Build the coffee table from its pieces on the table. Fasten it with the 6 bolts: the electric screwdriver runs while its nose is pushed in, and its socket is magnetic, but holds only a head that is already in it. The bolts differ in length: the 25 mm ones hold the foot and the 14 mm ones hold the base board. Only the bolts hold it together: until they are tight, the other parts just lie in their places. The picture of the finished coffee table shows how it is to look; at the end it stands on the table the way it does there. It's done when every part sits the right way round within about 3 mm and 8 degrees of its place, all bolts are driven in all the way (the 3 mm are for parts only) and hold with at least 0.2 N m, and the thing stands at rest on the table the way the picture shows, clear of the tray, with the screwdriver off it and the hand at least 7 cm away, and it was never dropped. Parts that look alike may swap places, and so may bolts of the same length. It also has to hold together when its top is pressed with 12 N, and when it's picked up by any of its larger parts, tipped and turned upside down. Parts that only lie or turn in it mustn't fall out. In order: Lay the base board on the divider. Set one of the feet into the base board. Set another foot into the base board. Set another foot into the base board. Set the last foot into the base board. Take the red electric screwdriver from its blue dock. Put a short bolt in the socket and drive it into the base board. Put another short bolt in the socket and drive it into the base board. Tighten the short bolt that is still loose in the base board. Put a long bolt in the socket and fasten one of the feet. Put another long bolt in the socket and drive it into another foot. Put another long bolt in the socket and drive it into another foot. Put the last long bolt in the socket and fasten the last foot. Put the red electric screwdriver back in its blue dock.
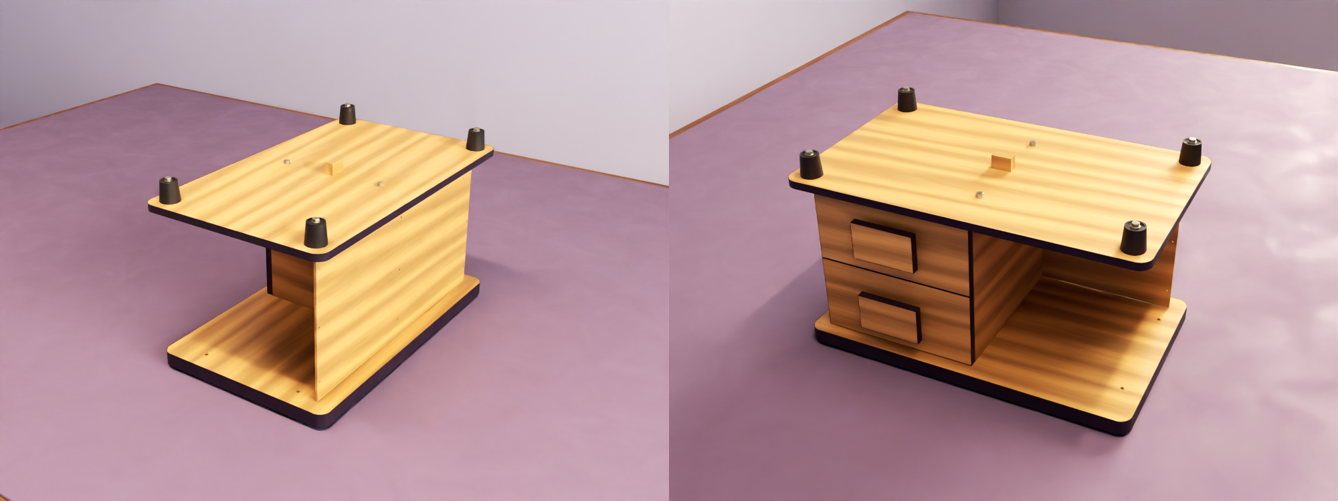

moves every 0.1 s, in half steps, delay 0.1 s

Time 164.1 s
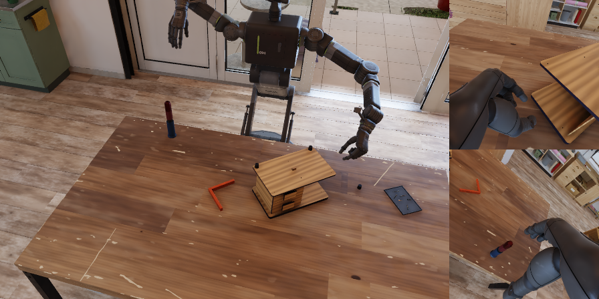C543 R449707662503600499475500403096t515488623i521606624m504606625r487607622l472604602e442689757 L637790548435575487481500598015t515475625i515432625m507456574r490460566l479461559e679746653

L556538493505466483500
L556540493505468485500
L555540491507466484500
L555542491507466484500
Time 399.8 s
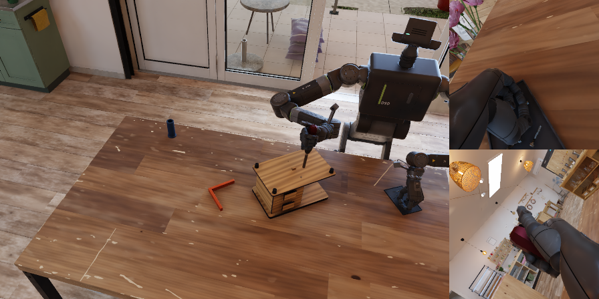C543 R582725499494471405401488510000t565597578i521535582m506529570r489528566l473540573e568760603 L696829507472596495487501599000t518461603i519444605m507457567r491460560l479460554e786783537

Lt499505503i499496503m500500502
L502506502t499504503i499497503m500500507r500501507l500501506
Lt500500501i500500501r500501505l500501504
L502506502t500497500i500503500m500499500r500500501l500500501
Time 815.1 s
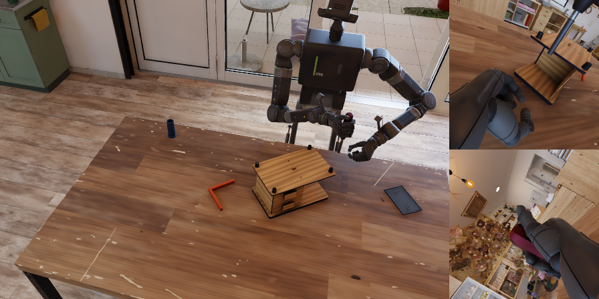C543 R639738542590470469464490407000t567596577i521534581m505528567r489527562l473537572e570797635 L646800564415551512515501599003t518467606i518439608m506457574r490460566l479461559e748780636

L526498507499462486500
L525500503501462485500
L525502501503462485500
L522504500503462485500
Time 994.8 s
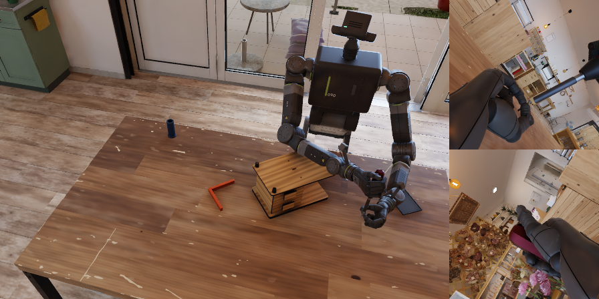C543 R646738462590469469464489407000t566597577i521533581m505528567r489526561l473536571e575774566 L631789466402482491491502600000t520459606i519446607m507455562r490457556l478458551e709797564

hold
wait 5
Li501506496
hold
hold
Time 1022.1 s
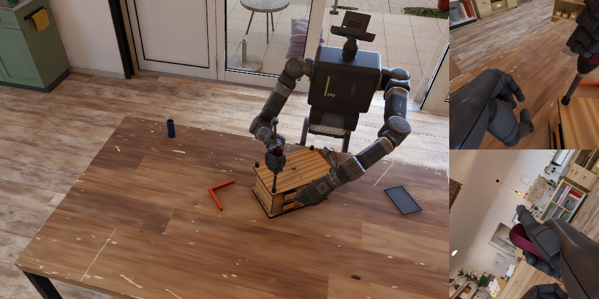C543 R558735482556470423418489445000t566597577i521533581m505528567r489526561l473536571e545791600 L572770476459582540571501570005t517467606i518438608m507457574r490460566l479460559e667735525

R502512500
hold
R500508500
hold
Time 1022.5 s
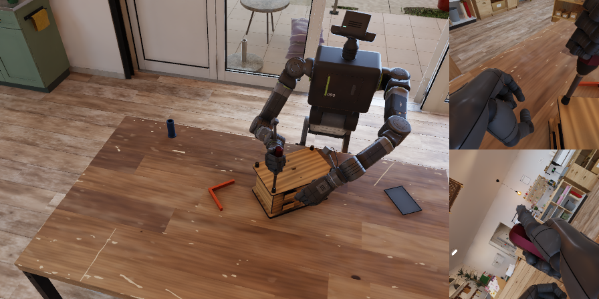C543 R558736482556470423418489445000t566597577i521533581m505528567r489526561l473536571e545792600 L572770476459582540571501570005t517467606i518438608m507457574r490460566l479460559e667735525

hold
hold
hold
hold
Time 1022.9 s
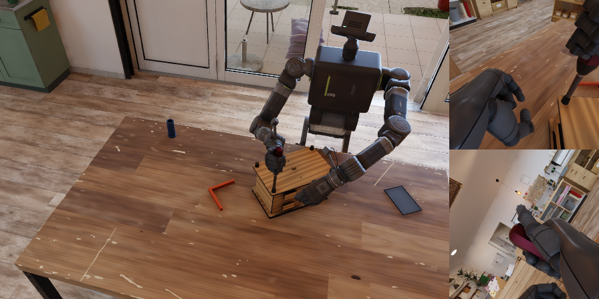C543 R558736482556470423418489444000t566597577i521533581m505528567r489526561l473536571e545792600 L572770476459582540571501570005t517467606i518438608m507457574r490460566l479460559e667735525

hold
hold
hold
R500508500
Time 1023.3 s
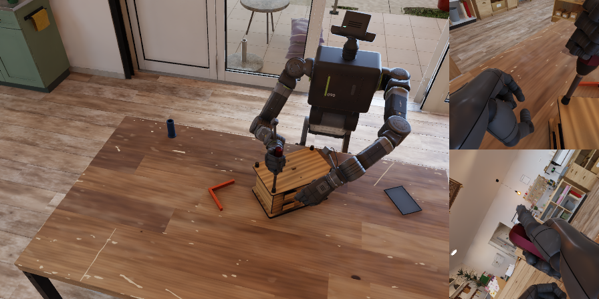C543 R558736482556470423418489445000t566597577i521533581m505528567r489526561l473536571e545792600 L572770476459582540571501570005t517467606i518438608m507457574r490460566l479460559e667735525

hold
hold
hold
hold
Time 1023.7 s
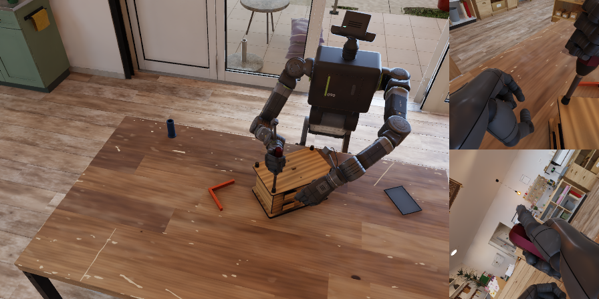C543 R558736482556470423418489445000t566597577i521533581m505528567r489526561l473536571e545792600 L572770476459582540571501570005t517467606i518438608m507457574r490460566l479460559e667735525

hold
hold
hold
hold
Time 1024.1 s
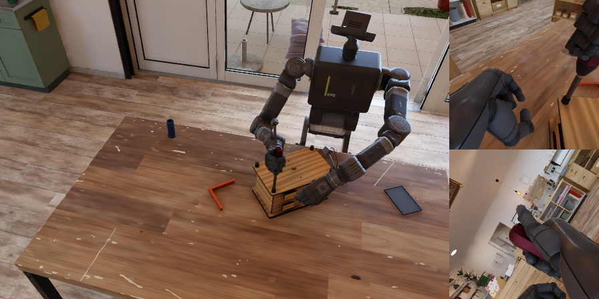C543 R558736482556470423417489445000t566597577i521533581m505528567r489526561l473536571e545792600 L572770476459582540571501570005t517467606i518438608m507457574r490460566l479460559e667735525

R502506500
hold
hold
R500506502
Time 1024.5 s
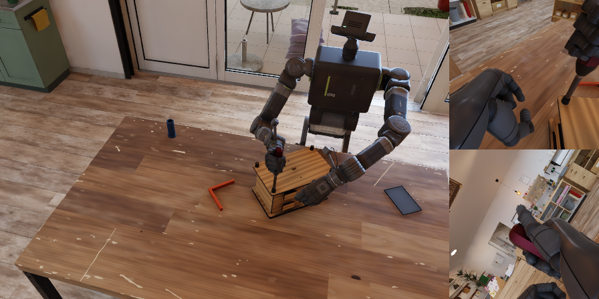C543 R558736482556470423417489445000t566597577i521533581m505528567r489526561l473536571e546792600 L572770476459582540571501570005t517467606i518438608m507457574r490460566l479460559e667735525

hold
hold
R500506500
hold
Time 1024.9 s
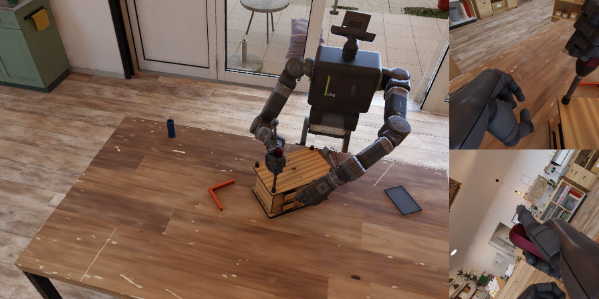C543 R558736482556470423418489445000t566597577i521533581m505528567r489526561l473536571e546792600 L572770476459582540571501570005t517467606i518438608m507457574r490460566l479460559e667735525

R500506500
hold
hold
R500506502
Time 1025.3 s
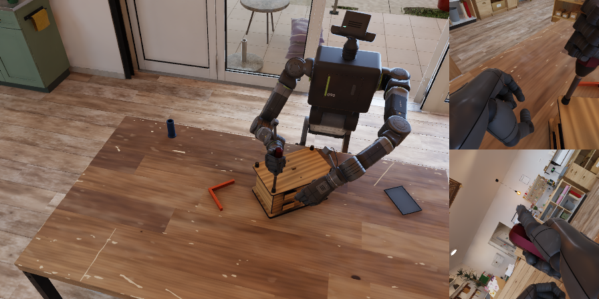C543 R558737482556470423417489445000t566597577i521533581m505528567r489526561l473536571e546792600 L572770476459582540571501570005t517467606i518438608m507457574r490460566l479460559e667735525

hold
R500508500
R500506500
hold
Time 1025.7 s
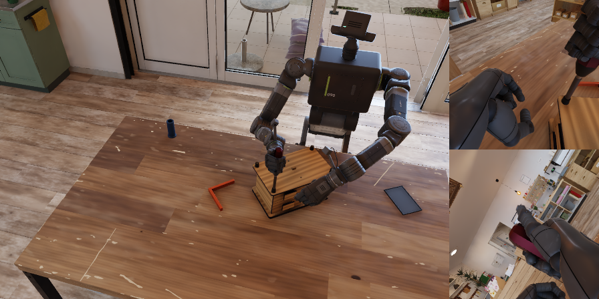C543 R558737482556470423417489445000t566597577i521533581m505528567r489526561l473536571e546792600 L572770476459582540571501570005t517467606i518438608m507457574r490460566l479460559e667735525

R500506502
hold
hold
R500506500
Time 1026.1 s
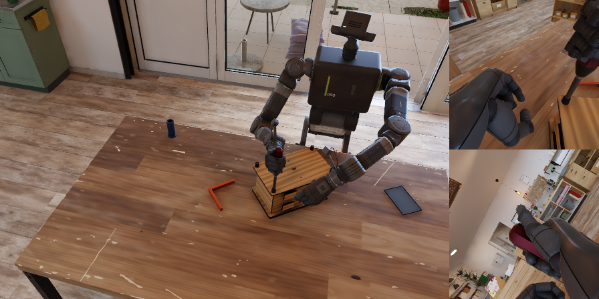C543 R558737482556470423418489445000t566597577i521533581m505528567r489526561l473536571e546792600 L572770476459582540571501570005t517467606i518438608m507457574r490460566l479460559e667735525

hold
hold
hold
R500506500
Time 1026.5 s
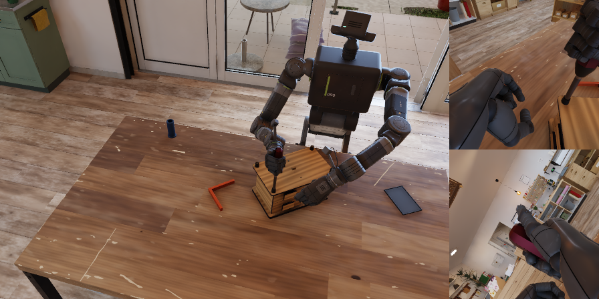C543 R558737482556470423417489445000t566597577i521533581m505528567r489526561l473536571e546792600 L572770476459582540571501570005t517467606i518438608m507457574r490460566l479460559e667735525

hold
R500506502
hold
hold
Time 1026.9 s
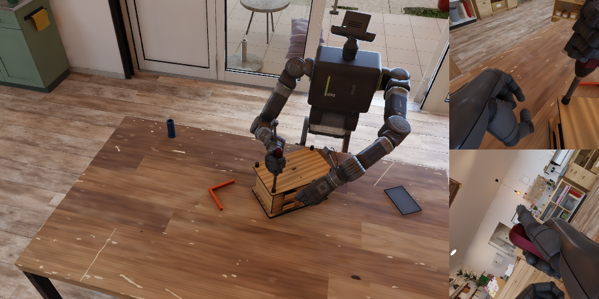C543 R558737482556470423418489445000t566597577i521533581m505528567r489526561l473536571e546792600 L572770476459582540571501570005t517467606i518438608m507457574r490460566l479460559e667735525

R500506500
hold
R500508500i501499494
hold
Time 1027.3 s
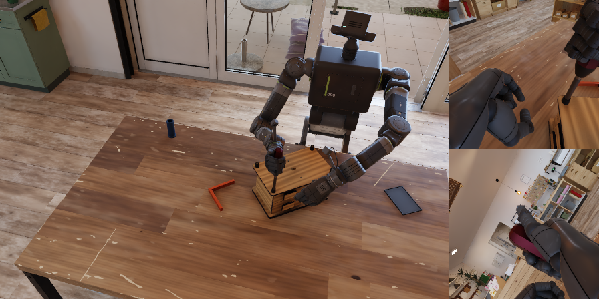C543 R558737482556470423418489444000t566597577i521533581m505528566r489526561l473536571e546792600 L572770476459582540571501570005t517467606i518438608m507457574r490460566l479460559e667735525

R500506500
hold
hold
hold
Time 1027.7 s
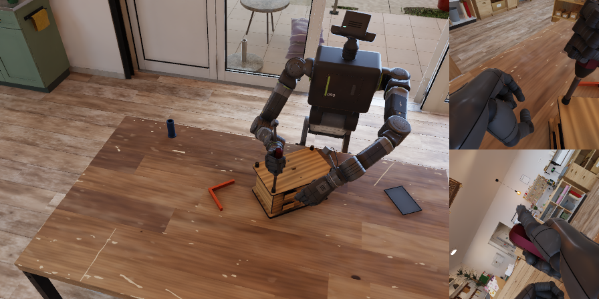C543 R558737482556470423418489445000t566597577i521533581m505528566r489526561l473536571e546792600 L572770476459582540571501570005t517467606i518438608m507457574r490460566l479460559e667735525

hold
hold
hold
Re655550469
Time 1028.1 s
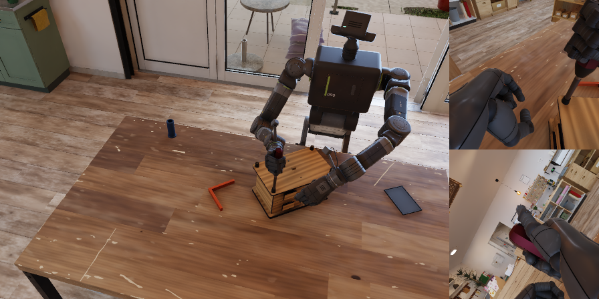C543 R558737482556470423417489445000t566597577i521533581m505528566r489526561l473536571e546792600 L572770476459582540571501570005t517467606i518438608m507457574r490460566l479460559e667735525

hold
R503508504
hold
R501504504
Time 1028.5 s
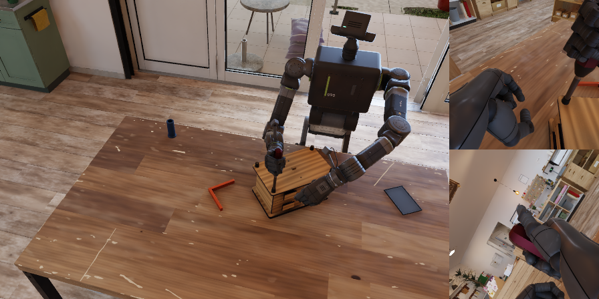C543 R558737482556470423418489445000t566596577i521533581m505528566r489526561l473536571e566798595 L572770476459582540571501570005t517467606i518438608m507457574r490460566l479460559e667735525

R498500502
R498496502
R498490502
R498478502
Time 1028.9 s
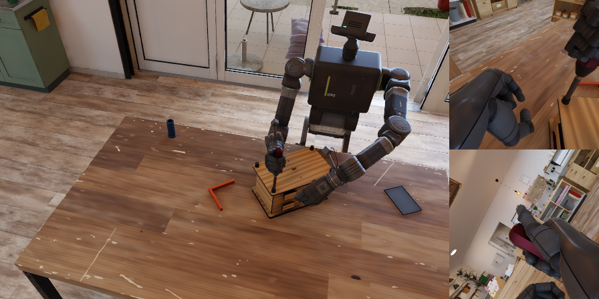C543 R558737482556470423417489445000t566597577i521533581m505528566r489526561l473536571e566798595 L572770476459582540571501570005t517467606i518438608m507457574r490460566l479460559e667735525

R499458504
R501438506e483482477
R505436503e469476476
R505446503e467476480
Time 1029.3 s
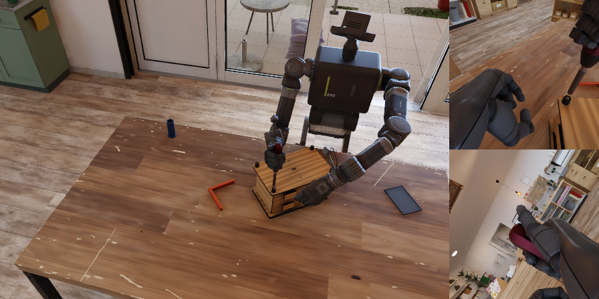C543 R557729482556470423417489445000t566597577i521533581m505528566r489526561l473536571e564795591 L572770476459582540571501570005t517467606i518438608m507457574r490460566l479460559e667735525

R502462502
R502478502e484490493
hold
hold
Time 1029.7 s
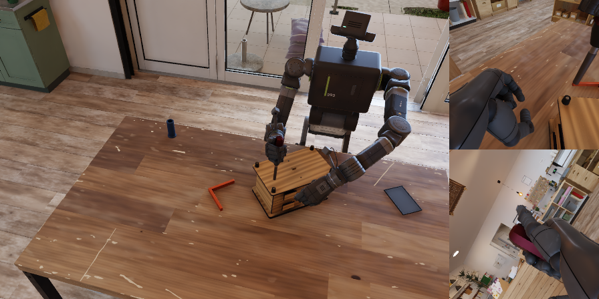C543 R557722482556470423418489445000t566597577i521533581m505528566r489526561l473536571e561793589 L572770476459582540571501570005t517467606i518438608m507457574r490460566l479460559e667735525

hold
hold
R504496501
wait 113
B498496500
B494490500
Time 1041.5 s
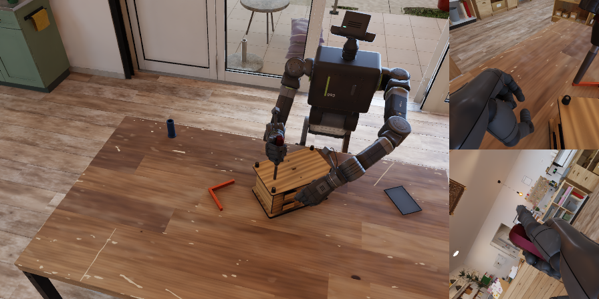C543 R557722482556470423418489445000t566597577i521533581m505528566r489526561l473536571e560793589 L572770476459582541571501570005t517467606i518438608m507457574r490460566l479460559e666735526

B491484500
B487478500
B484473500
B481467500
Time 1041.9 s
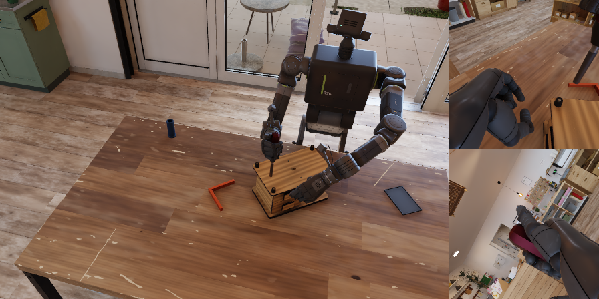C543 R552722488556470423418489445000t566597577i521533581m505528566r489526561l473536571e553793597 L566770482459582540571501570005t517467606i518438608m507457574r490460566l479460559e660735533

B479462499
B476458499
B473453500
B471449500
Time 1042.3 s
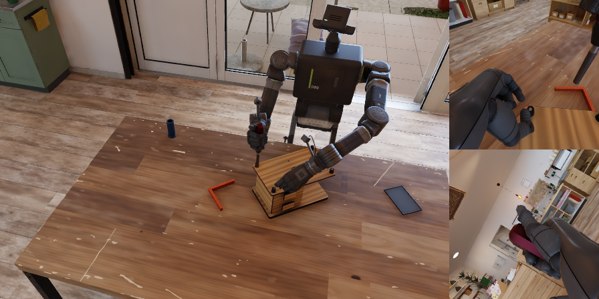C543 R537722503556470423417489445000t566597577i521533581m505528566r489526561l473536571e538793612 L551770497459582541571501570005t517467606i518438608m507457574r490460566l479460559e644735548

B469446500
B468444500
B467441500
B465439499
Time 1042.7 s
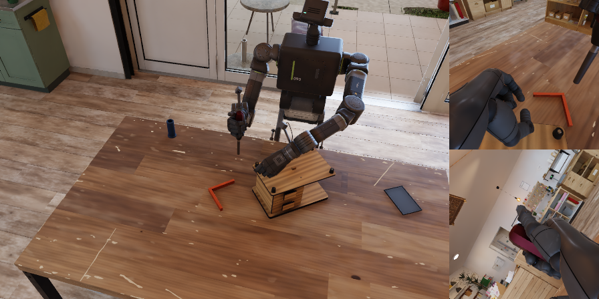C543 R518722523556470423417489445000t566597577i521533581m505528566r489526561l473536571e518793632 L532770516459582540571501570005t517467606i518438608m507457574r490460566l479460559e624735568

B464438499
B464437499
B464437500
B464438500
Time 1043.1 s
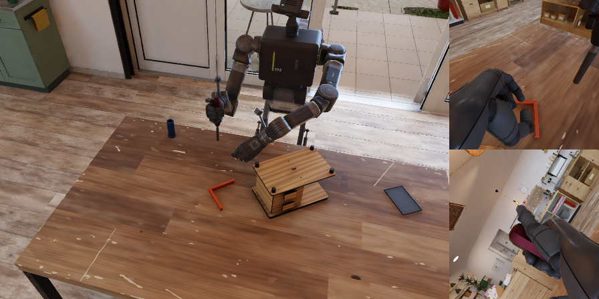C543 R495722545556470423417489445000t566597577i521533581m505528566r489526561l473536571e496793655 L509770539459582541571501570005t517467606i518438608m507457574r490460566l479460559e602735590

B465440500
B466441500
B469445500
B470448499
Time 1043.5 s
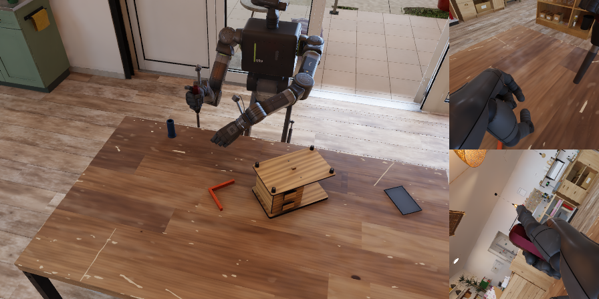C543 R473722567556469423417489445000t566597577i521533581m505528566r489526561l473536571e475793676 L488770561459582540571501570005t517467606i518438608m507457574r490460566l479460559e581735612

B472451499
B474454500
B476458500
B479463500
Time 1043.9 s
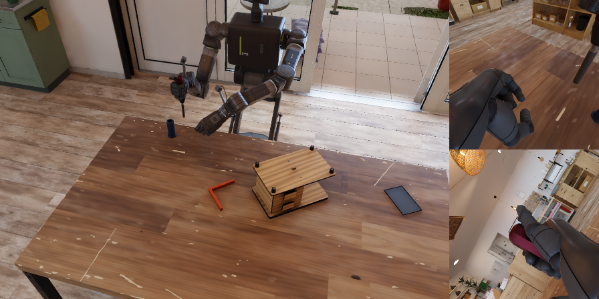C543 R454722586556470423417489445000t566597577i521533581m505528566r489526561l473536571e458793693 L468770580459582541571501570005t517467606i518438608m507457574r490460566l479460559e564735629

B482469500
B485474500
B488480500
B492486500
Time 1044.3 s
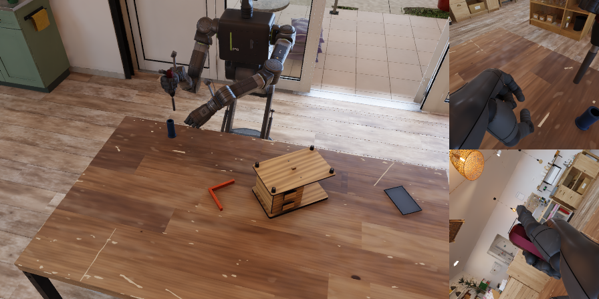C543 R446722595556470423417489445000t566597577i521533581m505528566r489526561l473536571e449793702 L460770589460582541571501570005t517467606i518438608m507457574r490460566l479460559e555735638

B495491500
hold
hold
hold
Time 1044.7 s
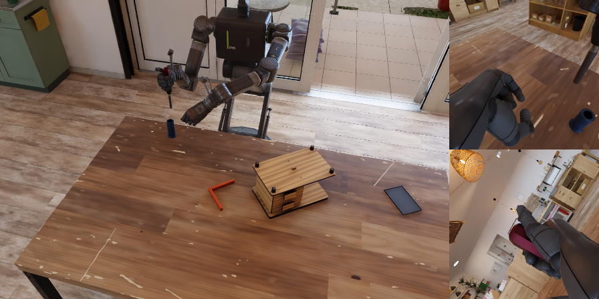C543 R443722598556470423417489445000t566597577i521533581m505528566r489526561l473536571e447793704 L457770591459582541571501570005t517467606i518438608m507457574r490460566l479460559e553735640

hold
hold
hold
hold
